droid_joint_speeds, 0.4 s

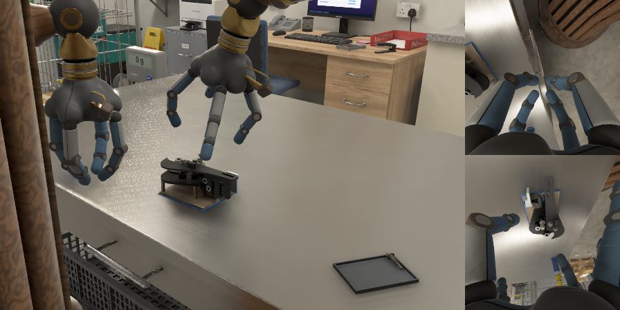R joints 62 67 -116 111 65 -58 -45, 567 -173 151, 7 31 -95, -20 94 29, 115, tips 0 -73 179, 146 0 157, 0 61 179, -146 0 157. L joints 52 34 -114 117 31 -100 71, 404 15 108, 0 0 -100, -100 3 0, 29, tips 0 24 179, 24 0 179, 0 -24 179, -23 1 179. Torso joints 515. Base. Camera -404 -375 488, 92 14 -37, 15 -99 1

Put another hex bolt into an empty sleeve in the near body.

[-0.26, -0.05, 0.08, -0.03, -0.22, -0.46, 0.85, 0.58, 0.000, 0.037, 0.000, 0.000, 0.000, 0.000, 0.000, -0.035, 0.000, 0.000, 0.000, 0.000, 0.00, 0.00, 0.00, 0.00, 0.00, 0.00, 0.00, 0.86, 0.000, 0.000, 0.000, 0.000, 0.000, 0.000, 0.000, 0.000, 0.000, 0.000, 0.000, 0.000, 0.000, 0.000, 0.000, 0.000]
